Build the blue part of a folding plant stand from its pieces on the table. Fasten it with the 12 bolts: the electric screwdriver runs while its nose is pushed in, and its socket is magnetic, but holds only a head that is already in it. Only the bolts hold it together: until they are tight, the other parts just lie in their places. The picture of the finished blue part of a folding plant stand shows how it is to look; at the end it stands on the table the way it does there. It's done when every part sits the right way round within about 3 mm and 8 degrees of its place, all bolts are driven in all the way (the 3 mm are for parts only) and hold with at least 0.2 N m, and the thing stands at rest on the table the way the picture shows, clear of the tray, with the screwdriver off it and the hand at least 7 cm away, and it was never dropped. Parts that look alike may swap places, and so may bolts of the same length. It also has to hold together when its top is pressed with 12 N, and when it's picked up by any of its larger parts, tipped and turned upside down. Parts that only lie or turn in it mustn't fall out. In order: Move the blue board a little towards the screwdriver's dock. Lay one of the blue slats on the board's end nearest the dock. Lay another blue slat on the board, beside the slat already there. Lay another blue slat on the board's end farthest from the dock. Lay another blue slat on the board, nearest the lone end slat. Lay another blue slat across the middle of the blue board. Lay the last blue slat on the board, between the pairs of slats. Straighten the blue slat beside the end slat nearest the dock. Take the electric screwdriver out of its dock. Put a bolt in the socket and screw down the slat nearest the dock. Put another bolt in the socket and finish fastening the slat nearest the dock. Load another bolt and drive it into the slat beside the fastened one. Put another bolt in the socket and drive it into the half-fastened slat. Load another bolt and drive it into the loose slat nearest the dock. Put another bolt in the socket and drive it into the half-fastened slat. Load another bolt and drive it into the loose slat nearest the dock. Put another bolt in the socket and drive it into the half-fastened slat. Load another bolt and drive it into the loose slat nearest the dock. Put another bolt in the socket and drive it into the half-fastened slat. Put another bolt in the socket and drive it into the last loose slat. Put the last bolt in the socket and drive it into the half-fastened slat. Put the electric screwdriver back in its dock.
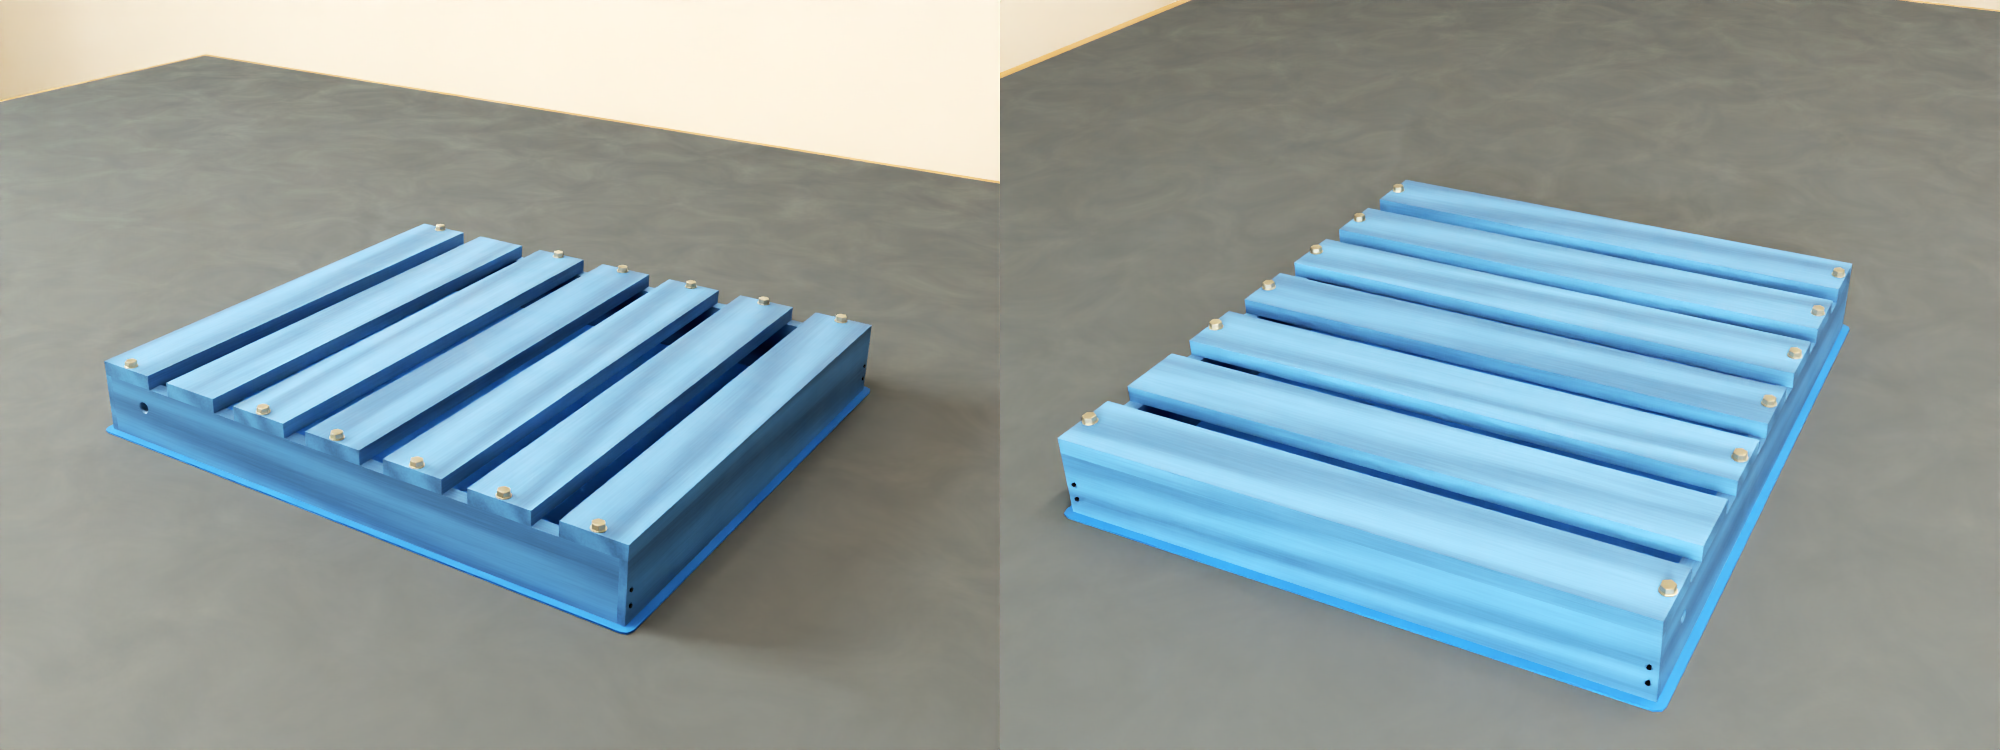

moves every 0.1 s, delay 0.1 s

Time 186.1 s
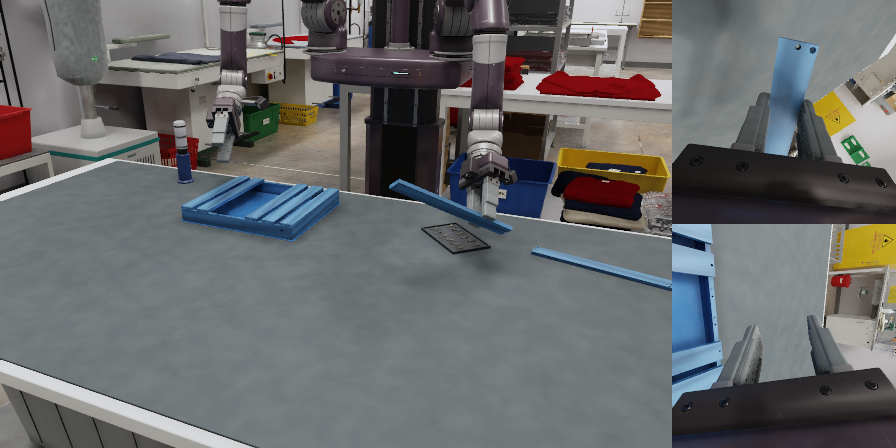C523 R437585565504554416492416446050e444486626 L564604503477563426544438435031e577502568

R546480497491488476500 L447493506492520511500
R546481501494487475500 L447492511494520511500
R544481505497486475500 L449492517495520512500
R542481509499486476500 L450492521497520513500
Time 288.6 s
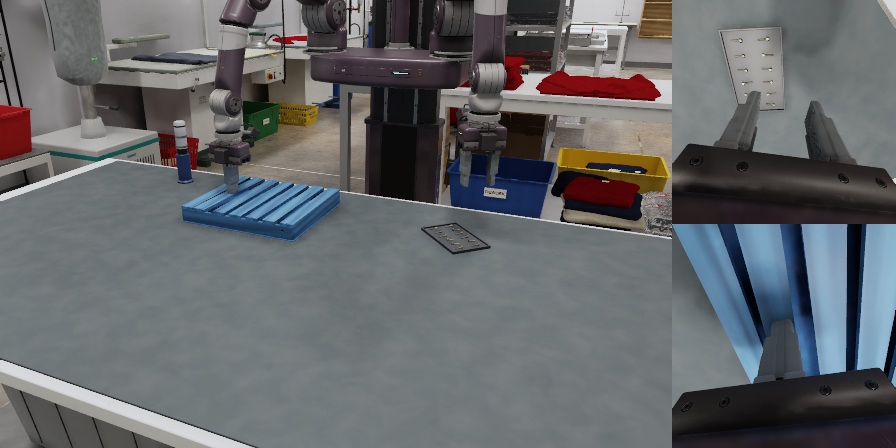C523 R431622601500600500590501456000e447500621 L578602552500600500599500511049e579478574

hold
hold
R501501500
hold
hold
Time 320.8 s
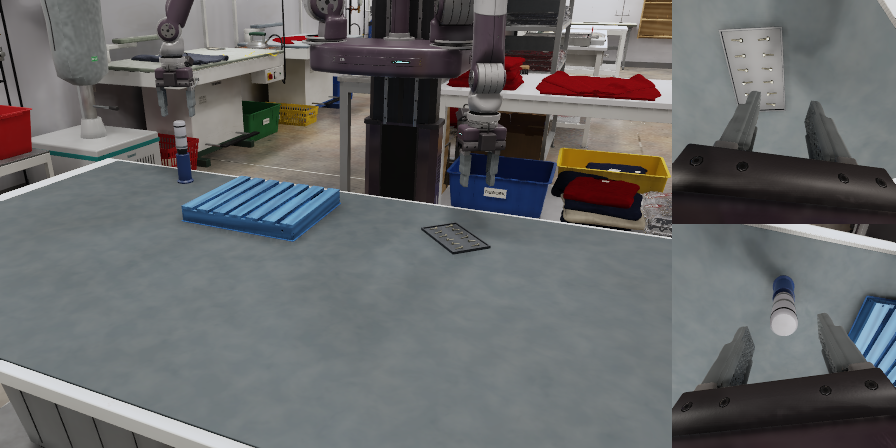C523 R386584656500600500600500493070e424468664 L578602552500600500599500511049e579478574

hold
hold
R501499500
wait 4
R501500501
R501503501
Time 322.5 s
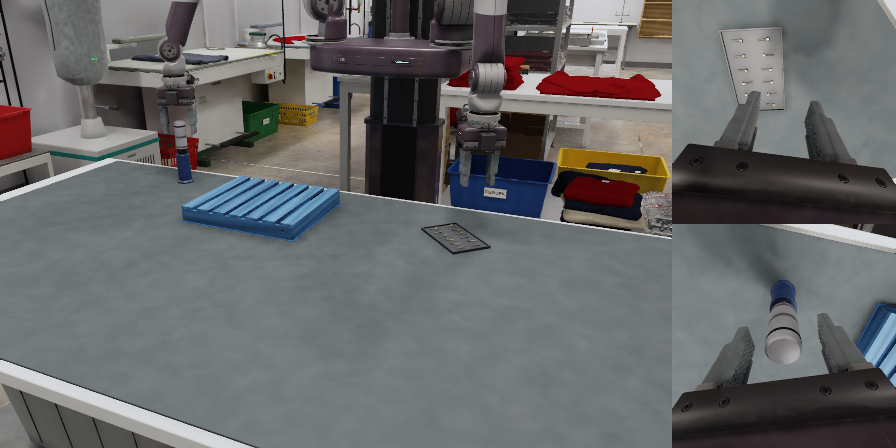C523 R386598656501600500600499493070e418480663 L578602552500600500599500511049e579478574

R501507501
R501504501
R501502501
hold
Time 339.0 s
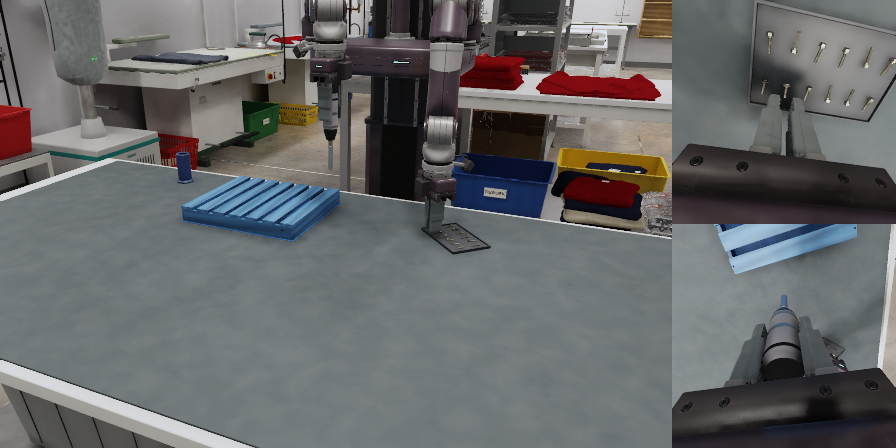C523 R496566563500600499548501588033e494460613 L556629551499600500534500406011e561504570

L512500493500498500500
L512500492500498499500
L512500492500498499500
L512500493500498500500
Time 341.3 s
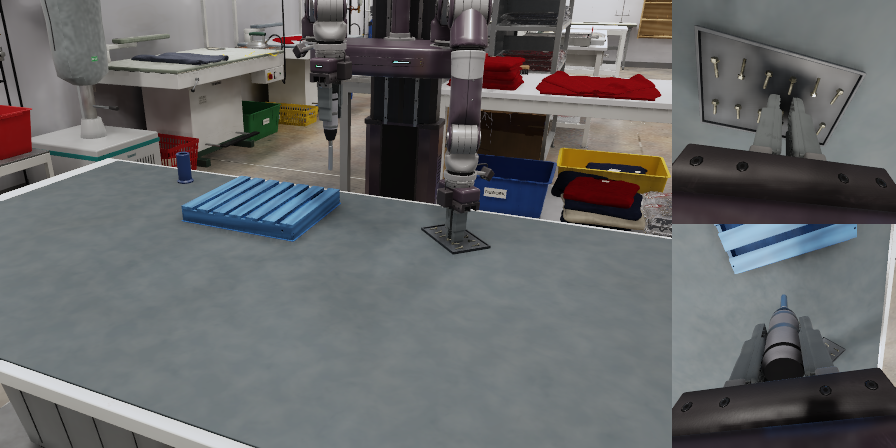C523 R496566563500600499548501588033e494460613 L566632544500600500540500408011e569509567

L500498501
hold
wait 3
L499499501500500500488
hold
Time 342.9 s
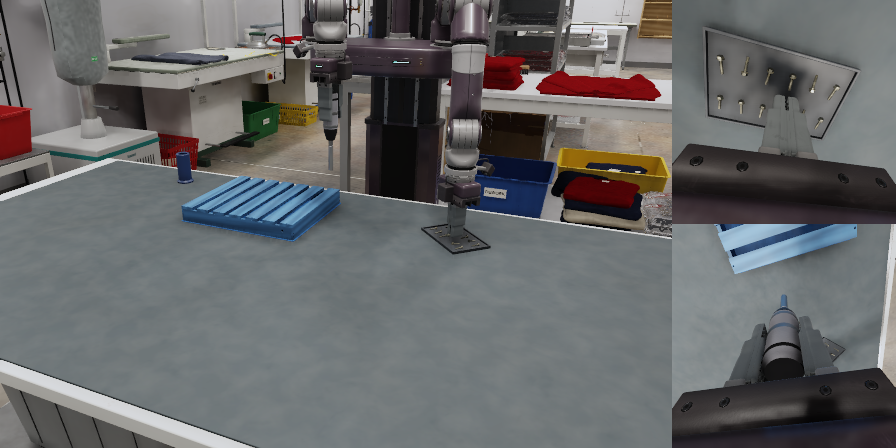C523 R496566563500600499548501588033e494460613 L566627544500600500540500408002e569504567

L500494501
hold
hold
hold
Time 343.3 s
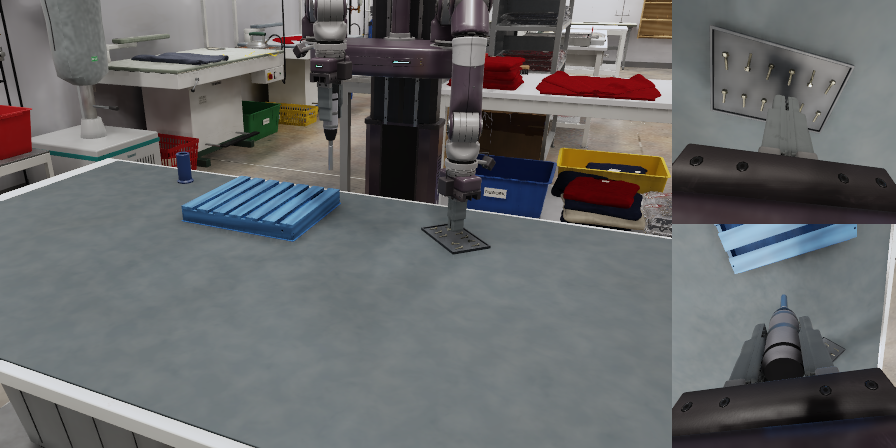C523 R496566563500600499548501588033e494460613 L566626544500600500540500408002e569502567

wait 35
L498498500499500500500
L495497499497499500500
L491497497493498501500
L486497494489496502500
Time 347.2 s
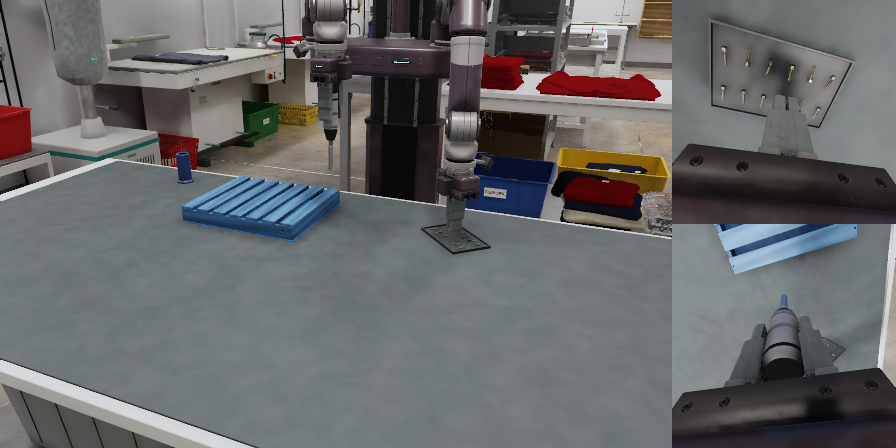C523 R496566563500600499548501588033e494460613 L564625542499600495541496409002e568502568

L480497491485495503500
L474498490482494506500
L470497490480494509500e486507517
Re500500497 L466496492479494511500
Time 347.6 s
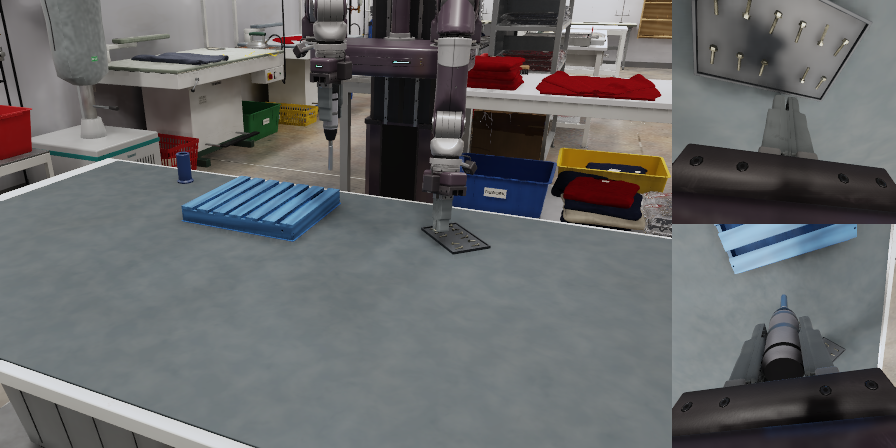C523 R496566563500600499548501588033e494460614 L553624538492595469550477416002e562502573

L466495495479494514500
L466495497480495516500
R500499501500498500500 L466495502481496518500
R500496501500496500500 L467492506482496519500
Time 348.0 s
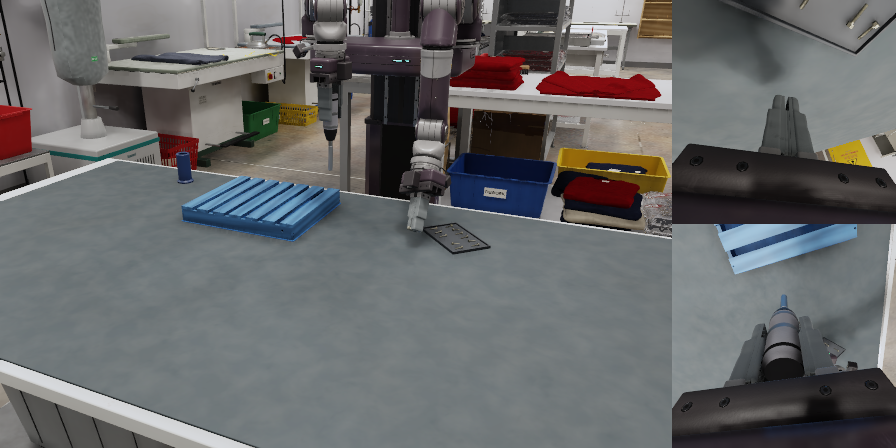C523 R496566563500600499547501588033e494460613 L538623536476578442563467430002e555509578

R501495501500493500500 L469490511484497520500
R502494500500488500500 L471488515485499521500
R508493499500485500500 L474484518486500522500
R516493497500482500500 L477481521488500523500
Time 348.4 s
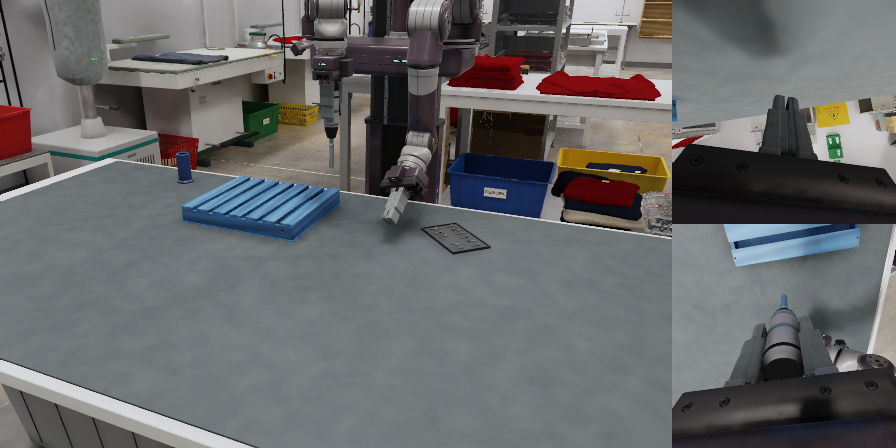C523 R497564563500600500532500595033e495459613 L525617542457553426575475439002e550518585

R525495495500481500500 L480479523489501523500
R533497493500482500500 L482478524490503522500
R535499492500484500500 L485480523492503520500
R532502493500487500500 L490483521493502517500
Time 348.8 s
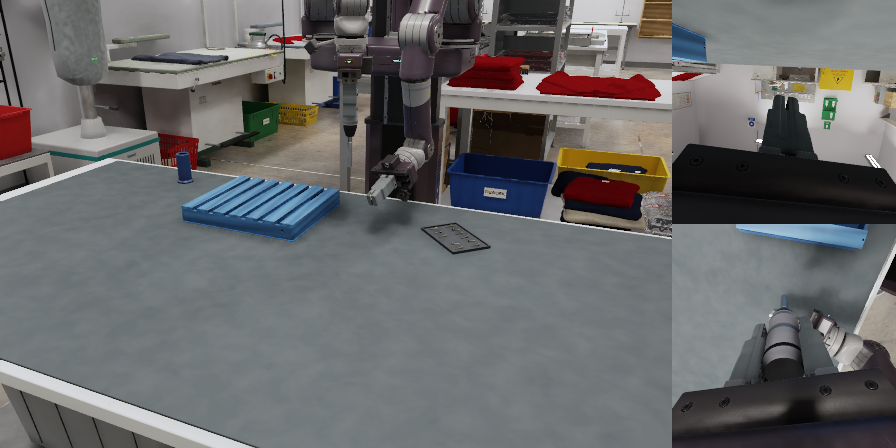C523 R511564559499600500504500600033e502462612 L517608552443526422579492439002e547525592

R526504495499491499500 L493488517495502513500
R517504497499495499500 L495493511497502509500
R509503498500497500500 L498496507498501505500
R503502500
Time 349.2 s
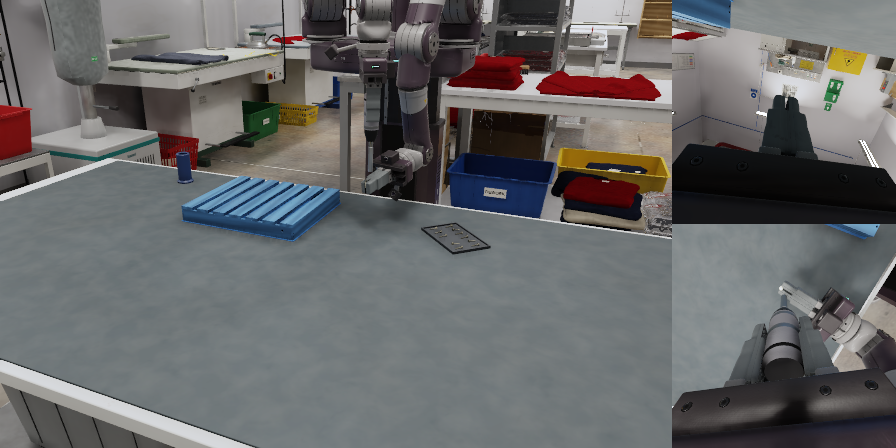C523 R519566557500600500494500600033e507466610 L515605557438514423578500438002e546529595

hold
hold
R500498501
hold
hold
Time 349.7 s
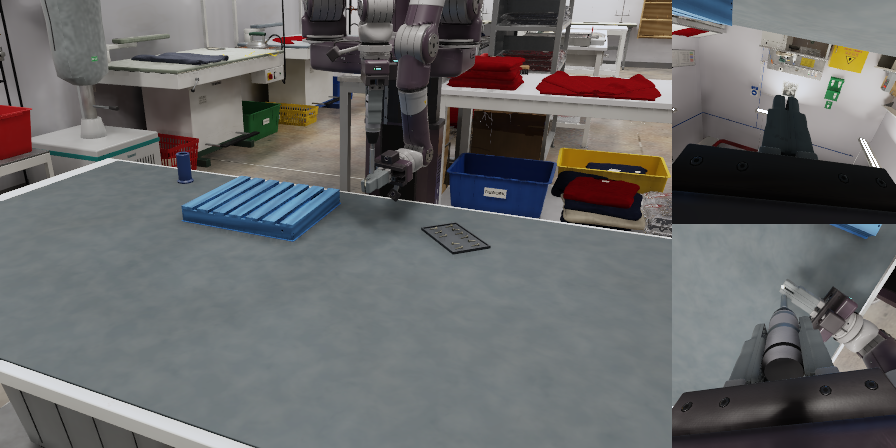C523 R519566557500600500494500600033e507466610 L515605557438513423578500438002e546529595

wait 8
R499499502
R497500502
R496500501
R494501501
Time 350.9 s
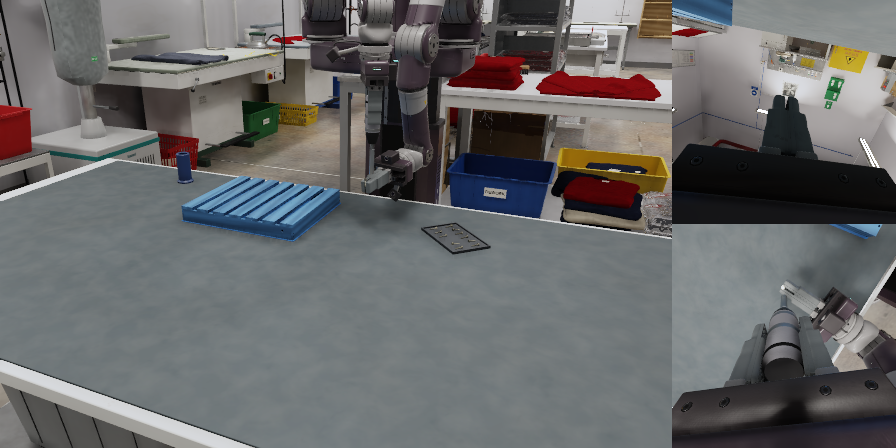C523 R519567557500600500494500600033e507466610 L515605557438513423578500438002e546529595

R492503501
R494504502
R496503502
R498501501
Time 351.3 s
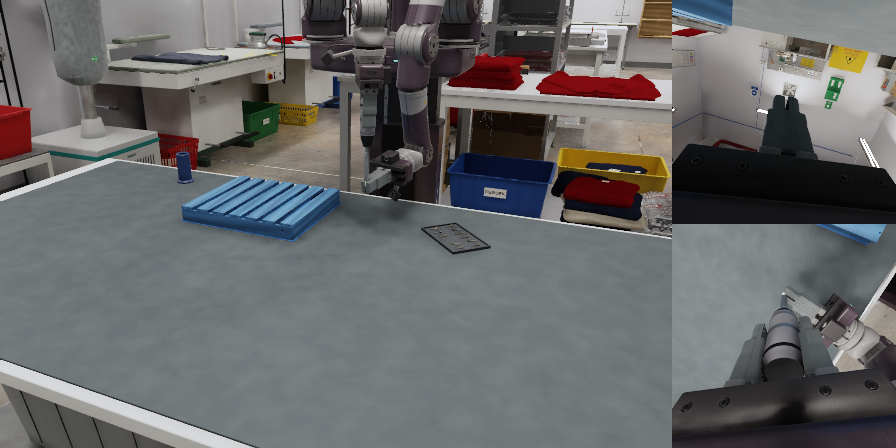C523 R516569557500600500494500600033e505467609 L515605557438514423578500438002e546529595

R500500501
R500500501
R500500502
R500500502 L499498501
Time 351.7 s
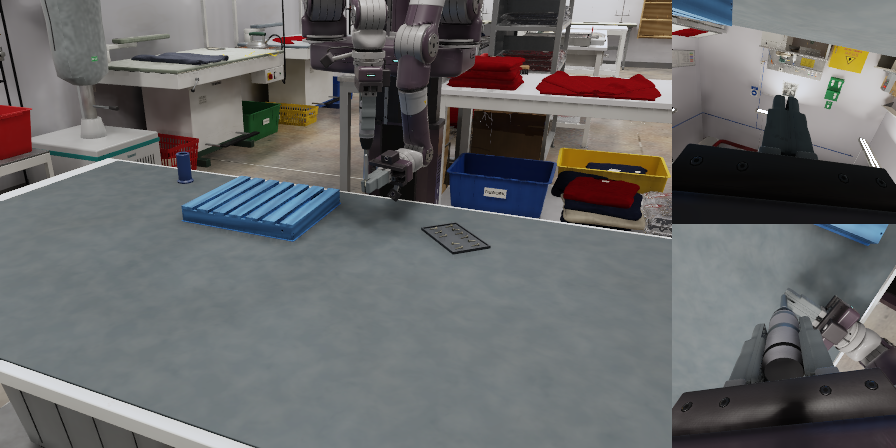C523 R516570557500600500494500600033e505468609 L515605557438514423578500438002e546529595

hold
hold
hold
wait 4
R500499502500507499500
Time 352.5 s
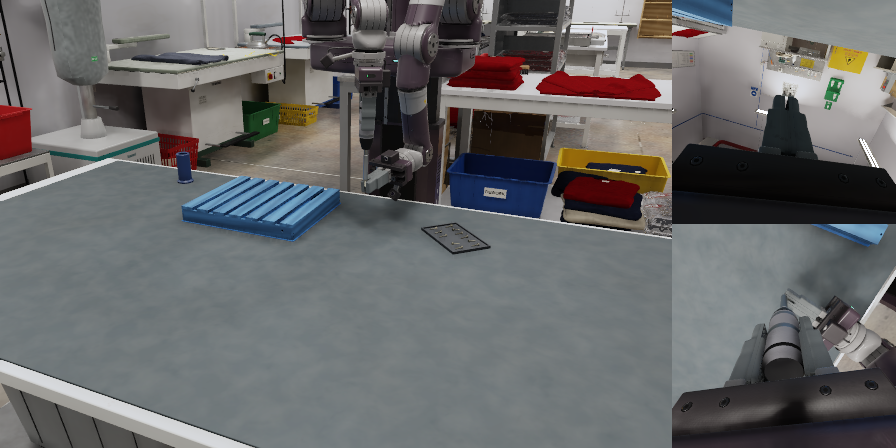C523 R516570557499600500494500600033e506468609 L515605557438514423578501438002e546529595

R499499501500516499500
R500499501500521499500
R500499501500522499500
R500499502499521500500
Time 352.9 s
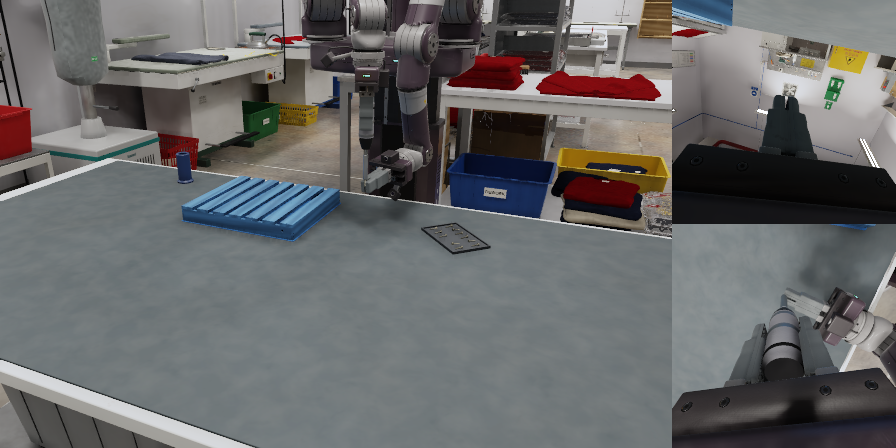C523 R516570557500600500519500598033e505468609 L515605557438514423578500438001e546529595

R500499502499521500500
R500499501500521499500
R500499501500521499500
R500499501500521499500 L500499501
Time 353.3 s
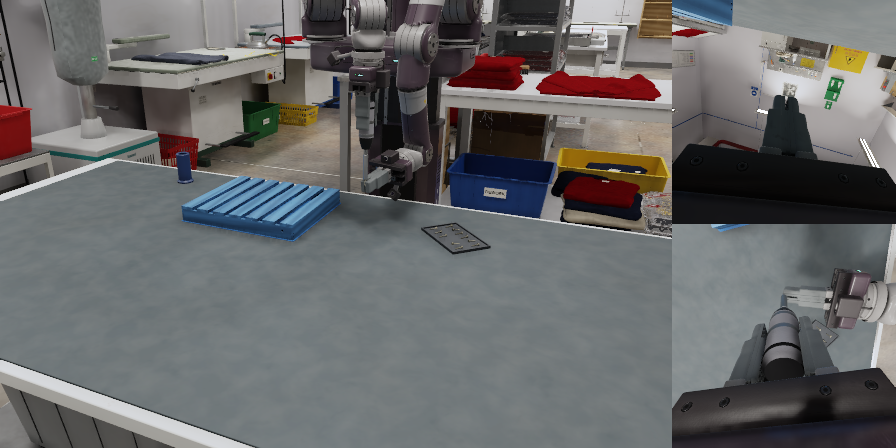C523 R516570557500600500550500587033e505467609 L515604557438514423578500438001e546529595

R500499501500521500500
R500499501500521500500
R499499501500521499500
R499499501500521499500
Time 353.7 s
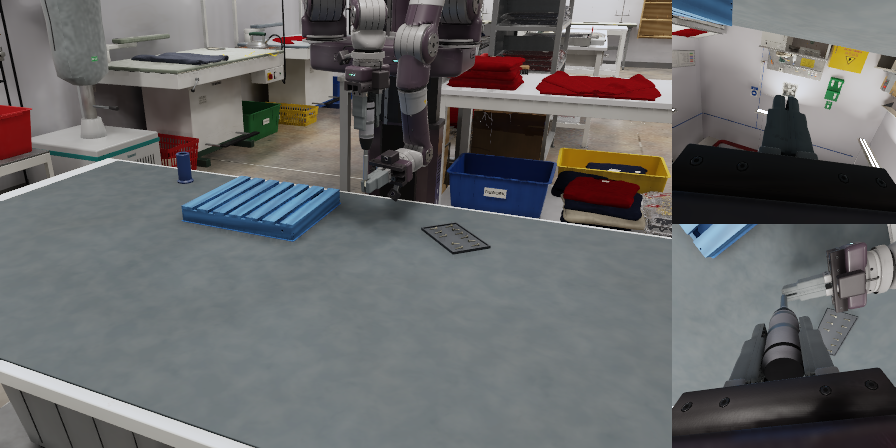C523 R516570557500600500575500566033e505468609 L515605557438514423578500438002e546529595

R500499501500521500500
R500499502499521500500
R500498502499520500500
R500497501500509500500
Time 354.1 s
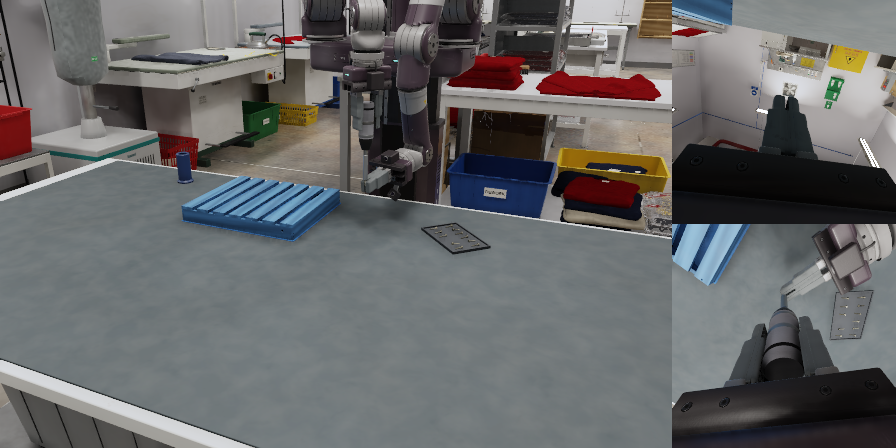C523 R515570557500600500593500538033e505467609 L515604557438513423578500438002e546529595

R500498501500495500500
R500498501500493500500
R500498501500497500500
hold
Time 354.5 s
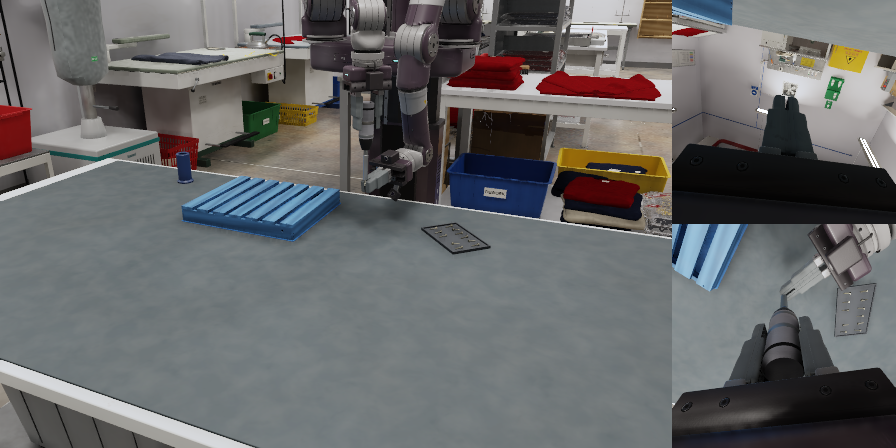C523 R516570557500600500592500539033e505468609 L515604557438513422578500438002e546529595

hold
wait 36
L500499501500500500515
L500499501500500500510
hold
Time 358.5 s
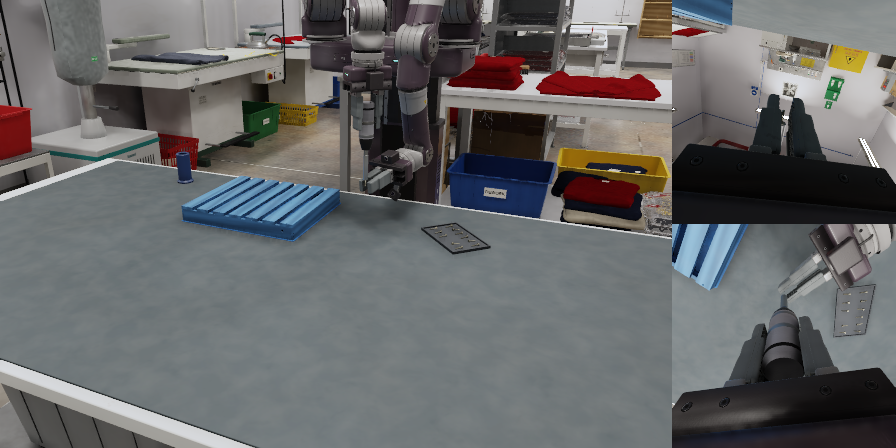C523 R516570557500600500592500539033e505468609 L515604557438513423578501438011e546529595

hold
hold
R499497502 L500499502
R500496502 L501499503
R500494501 L502499505
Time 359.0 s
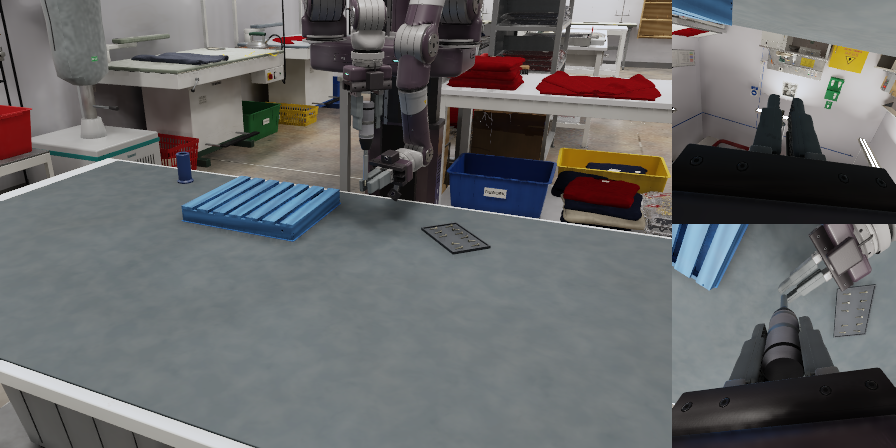C523 R515570557500600500592500539033e505467609 L515604557438513423578501438012e546529595

R500492501 L504498506
R498491502500499500500 L506498506501500500500
R495489503500498500500 L508499506503499501500
R489488504499495500500 L511501505507496502500
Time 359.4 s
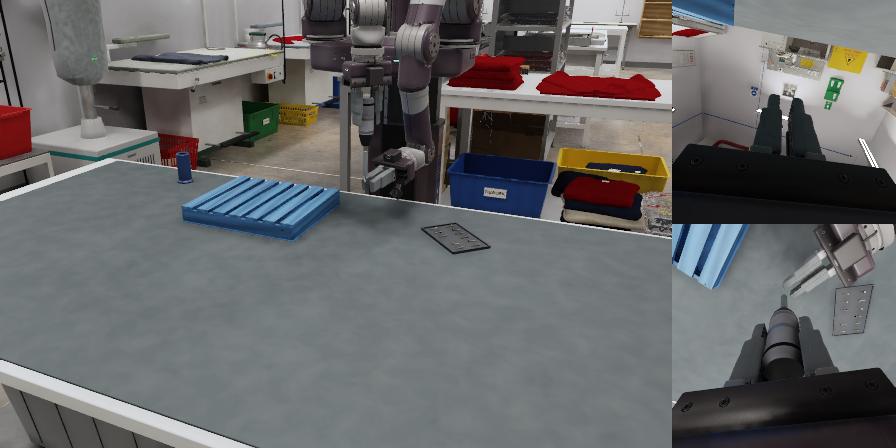C523 R515567557500600500591500540033e504465610 L518604559438515423578502438012e547528595

R481490507499491500500 L515503503512494503500
R472492511500488500500 L517504500516492504500
R464494515501485500500 L519506498520490505500
R461497520500484501500 L521507496522488506500
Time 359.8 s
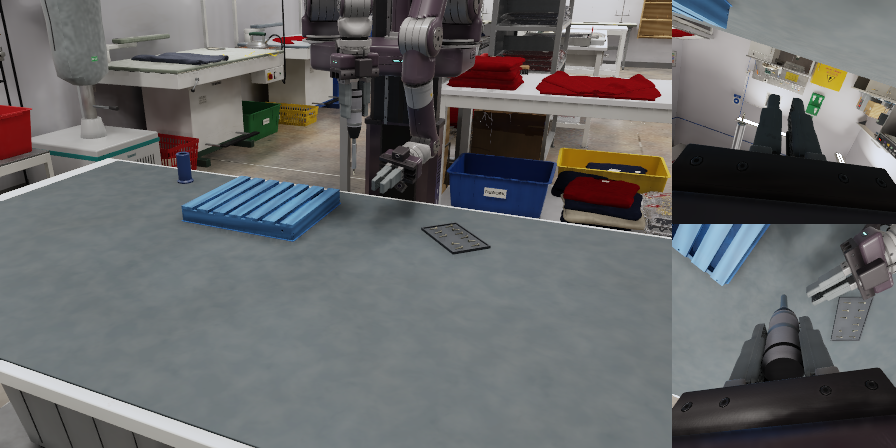C523 R505564560500600499584500554033e497460613 L525606560445528421584518448012e549522593

R461500526500486501500 L521507496522486507500
R462503531500489501500 L521507497521485507500
R464505535500492501500 L521507497520485506500
R467506537501493500500 L521507497520484506500
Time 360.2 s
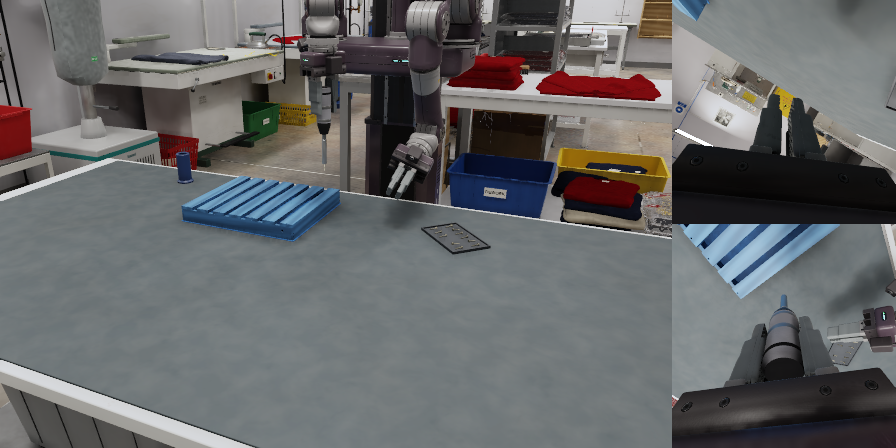C523 R488565572500600499572501570033e488454619 L534610558457549424588540476012e553514588

R468508538501494500500 L520507497520483506500
R468509539500495501500 L520506496519482506500
R469508539501496501500 L520505497518482506500
R469508539501495501500e478496507 L520505498518481506500
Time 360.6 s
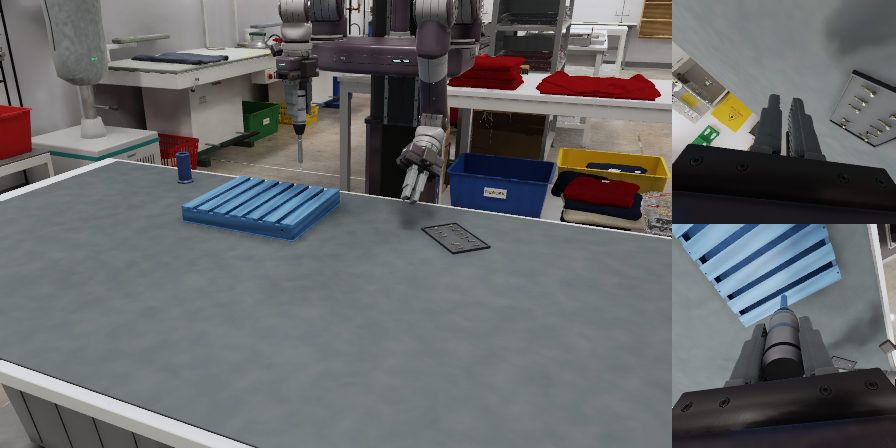C523 R474569588500600499565501576033e479451624 L543613556471567432585551513012e556506584

R469508539501495501500 L520505497518480506500
R468508539500495500500 L520506498517479505500
R468509540500495500500 L520506498517479505500
R469508539501496501500 L519504498516479505500
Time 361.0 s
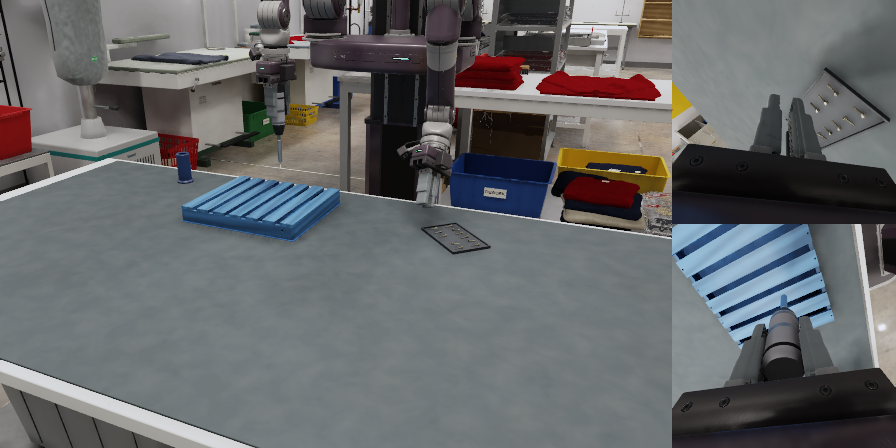C523 R459573605501600498559501581033e467451629 L552616555483582445570549552012e561499580

R469507539501495501500 L519504499515478505500
R470508540501495500500 L519504498515478504500
R470508539501496501500 L518504498515478504500
R472509535500496501500 L517504499514478503500
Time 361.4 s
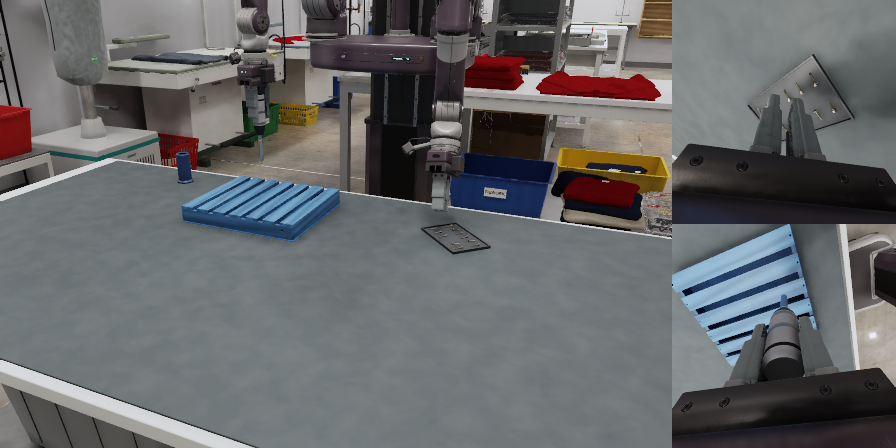C523 R445577622501600499553500585033e455453637 L561619553492592462544537582012e566496576

R476510530500496500500 L518504499513479502500
R482511524501497500500 L518503499513479502500
R489512518501498501500 L517503499513478502500
R493511510500499501500 L516505500513479502500
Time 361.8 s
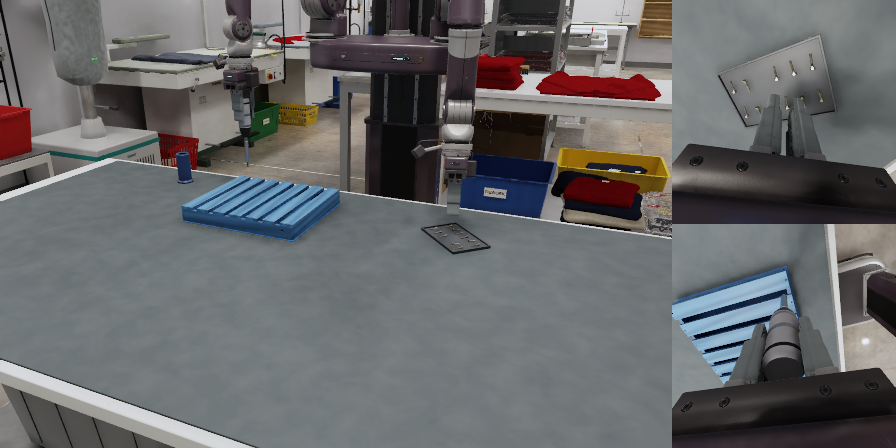C523 R436582634501600499548500588033e445457643 L568621553498598481511519597012e571495573

R498510504 L515505500512481501500
R500507502 L513506500509484500500e509510499
R501504501e498506500 L511508500507488500500
R501501501 L508509501505492500500
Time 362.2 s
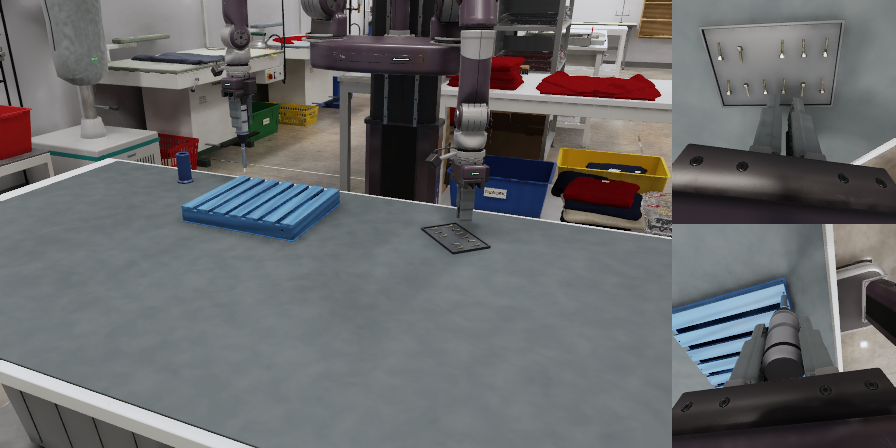C523 R434587635500600500548500588033e444461643 L574624553500600497484503599012e576499571

L504508500502496500500
L501508501
L501505500
hold
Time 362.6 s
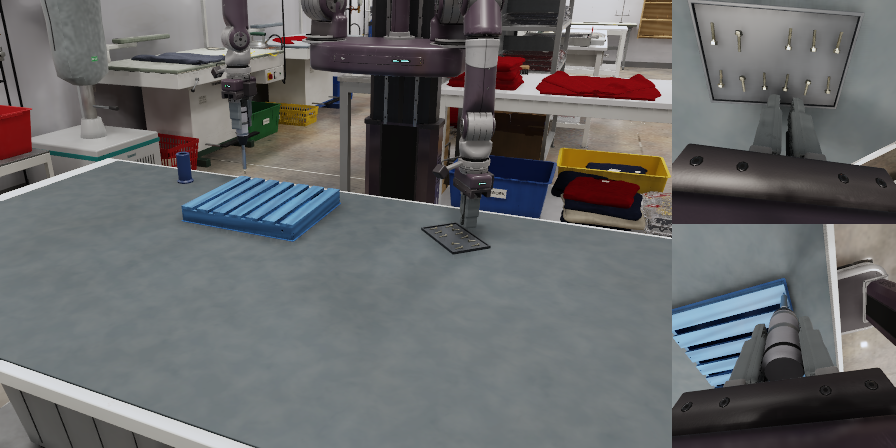C523 R434587635500600500548500588033e443461643 L576628553500600500479500598012e576503570

L500500501500499500500
hold
hold
hold
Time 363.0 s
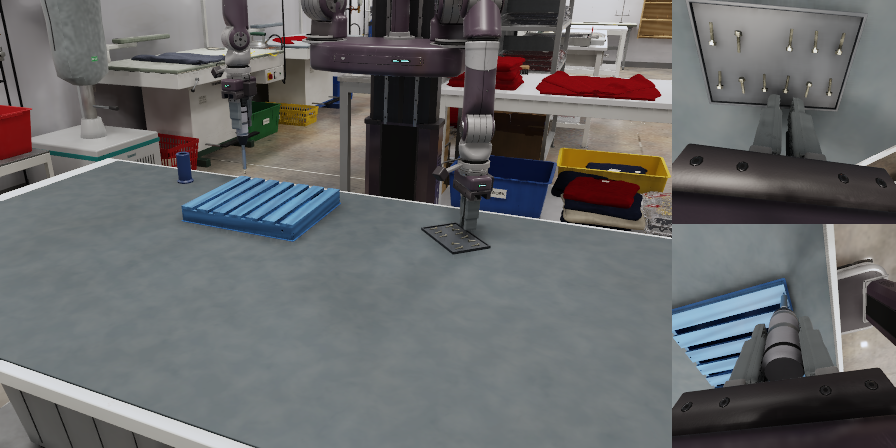C523 R434587635500600499548500588033e443461643 L576628553500600500478500597012e576503570

hold
L501499501
hold
hold
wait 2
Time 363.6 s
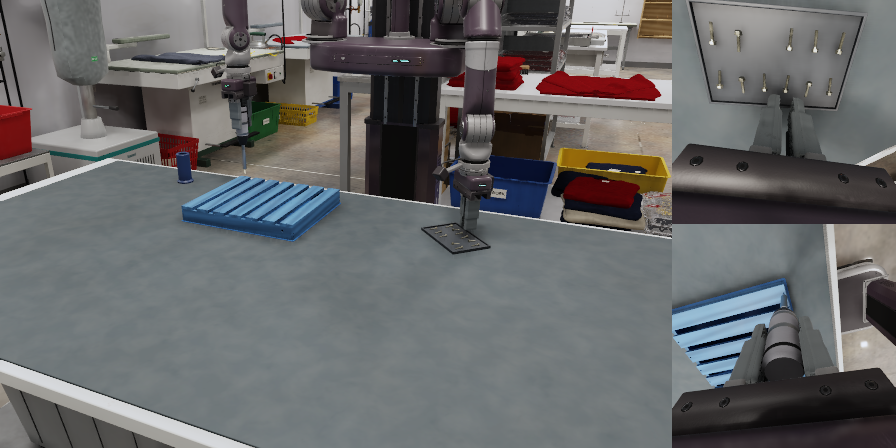C523 R434587635500600499548500588033e443461643 L576628553500600500478500598012e576503570

hold
hold
hold
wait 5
R501500502
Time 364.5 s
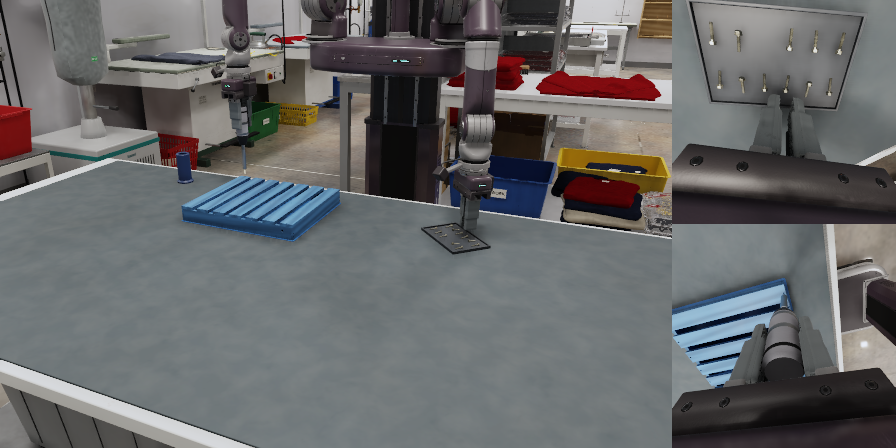C523 R434587635500600499548500588033e443461643 L576628553500600500478500598012e576503570

R501502503
R501503502
R501502502
R500501501
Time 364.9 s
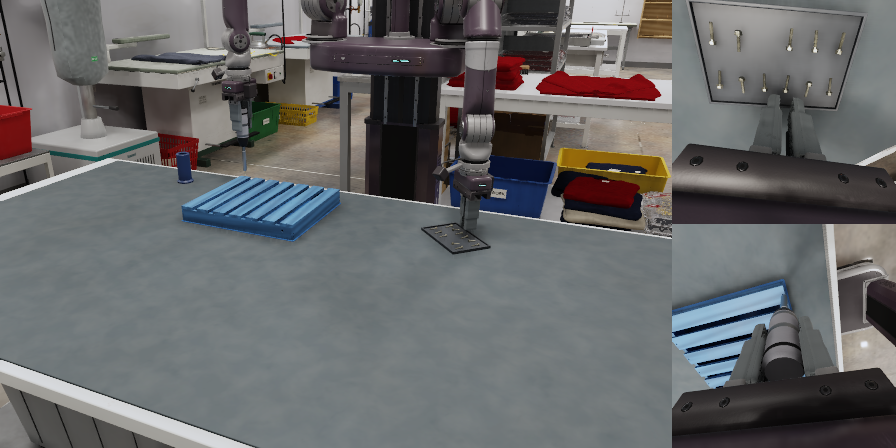C523 R434589636500600500548500588033e443463643 L576628553500600500478500598012e576503570

hold
R501499500
hold
R500500499
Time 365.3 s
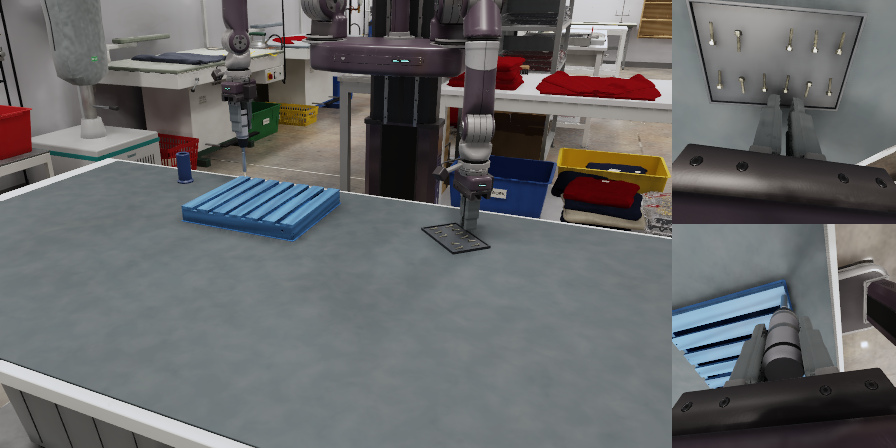C523 R434589636500600499548500588033e443463643 L576628553500600500478500598012e576503570

hold
R501499500
R502498500
hold
